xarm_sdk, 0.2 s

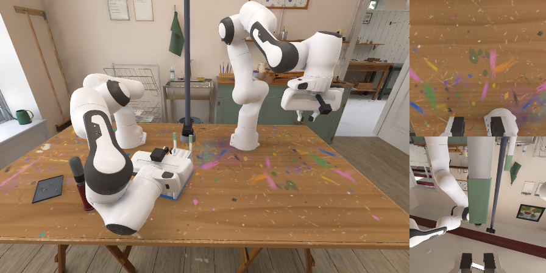R 540 -16 243, -94 26 22, -27 -96 -2, 12. L 430 491 330, 1 0 -100, 0 -100 0, 27. Camera 1107 108 591, -89 0 -45, -1 100 1
right.set_servo_cartesian([539.8, -15.5, 243.4, -5.3, 77.4, 159.0])
right.set_gripper_position(126)
left.set_servo_cartesian([429.9, 491.0, 330.3, 179.9, -0.3, -0.1])
left.set_gripper_position(290)

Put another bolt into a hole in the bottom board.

right.set_servo_cartesian([542.2, -20.0, 255.4, -5.4, 77.4, 158.9])
left.set_servo_cartesian([429.8, 490.9, 330.5, 179.8, -0.3, -0.1])
